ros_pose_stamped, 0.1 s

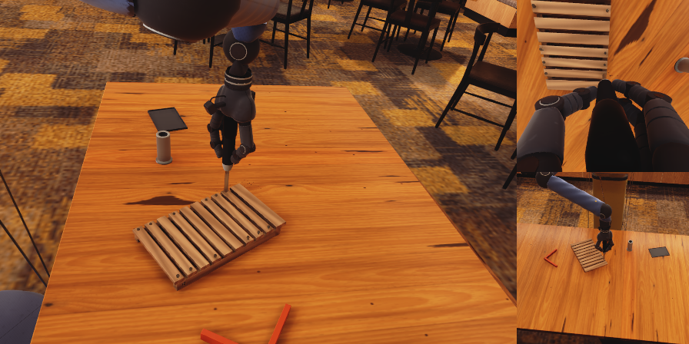R 730 16 152, -2 -1 -100, -49 87 0, 15, tips 0 -18 174, 15 24 177, -15 16 176. Base. Camera 592 -812 708, 20 79 -58, 98 -18 10
pose: {position: {x: 0.7304, y: 0.0156, z: 0.1521}, orientation: {x: 0.253, y: -0.967, z: 0.003, w: 0.013}}
gripper: {position: 0.0155}
thumb: {thumb_x: 0.0000, thumb_y: -0.0184, thumb_z: 0.1742}
index: {index_x: 0.0152, index_y: 0.0235, index_z: 0.1775}
middle: {middle_x: -0.0152, middle_y: 0.0157, middle_z: 0.1758}
base: {forward: 0.0000, left: 0.0000, turn_left: 0.000}

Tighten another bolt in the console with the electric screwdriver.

pose: {position: {x: 0.7174, y: 0.0059, z: 0.1523}, orientation: {x: 0.253, y: -0.966, z: -0.010, w: -0.046}}
gripper: {position: 0.0002}
thumb: {thumb_x: 0.0000, thumb_y: -0.0011, thumb_z: 0.1671}
index: {index_x: 0.0152, index_y: 0.0054, index_z: 0.1717}
middle: {middle_x: -0.0152, middle_y: 0.0046, middle_z: 0.1721}
base: {forward: 0.0000, left: -0.0001, turn_left: -0.001}
